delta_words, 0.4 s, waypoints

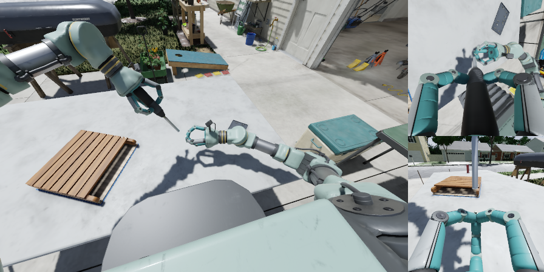R -81 488 388, -99 14 9, 14 49 86, 0, tips 0 -7 133, 7 4 133, -6 4 132. L -179 317 394, 52 85 -3, 77 -46 44, 28, tips 0 22 132, 18 -11 132, -19 -11 132. Base. Head -15 50. Camera 1357, 0 77 63, 100 0 0

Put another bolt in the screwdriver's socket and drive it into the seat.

R right 1 down 1 near 1 tipaway 0t500504498i494497496m503498498 L right 12 down 7 near 2 tipright 1 close 15t500482488i477514481m522513482 B500500500 E505500
